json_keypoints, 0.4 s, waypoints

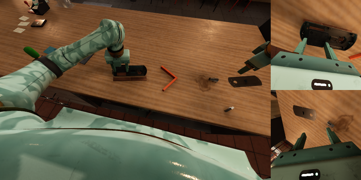R 531 -429 186, 29 -36 -89, -55 70 -46, 69. L 453 166 87, -1 -1 -100, 24 -97 1, 59. Base. Camera 159 14 507, 40 9 -91, 23 -97 0
{"right": {"points": [496.3, -386.3, 292.7, 555.2, -460.6, 206.6, 506.1, -398.1, 165.6]}, "left": {"points": [453.3, 167.5, 206.8, 462.3, 127.7, 87.2, 442.9, 204.6, 86.5]}, "base": [0.0, 0.0, 0.000]}

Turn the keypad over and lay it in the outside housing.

{"right": {"points": [496.5, -386.1, 292.2, 555.4, -460.2, 205.9, 506.1, -397.8, 165.0]}, "left": {"points": [449.8, 172.3, 198.1, 458.0, 137.9, 78.3, 441.1, 204.9, 77.8]}}
